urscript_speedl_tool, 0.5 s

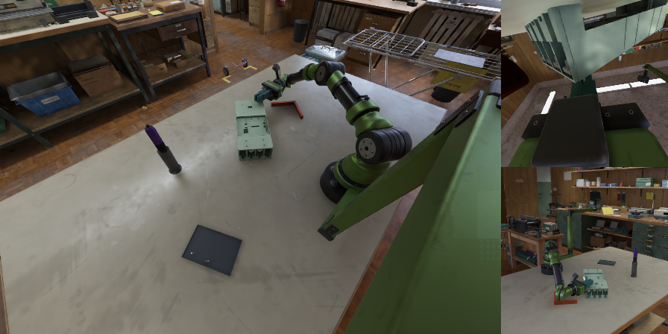R 35 437 698, -71 -1 -71, 71 -1 -71, 5. Camera 536, 0 81 58, 100 0 0

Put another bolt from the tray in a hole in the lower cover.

speedl(in_tool([0.013, -0.001, 0.000, 0.00, 0.00, 0.00]), a=5)
rq_move(254)
